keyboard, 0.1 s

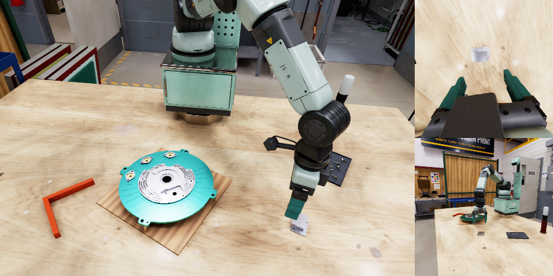R 226 505 406, -1 100 0, -37 -1 -93, 84. Camera 600, 2 62 78, 100 -3 0

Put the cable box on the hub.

> d9 f9 s4 e1
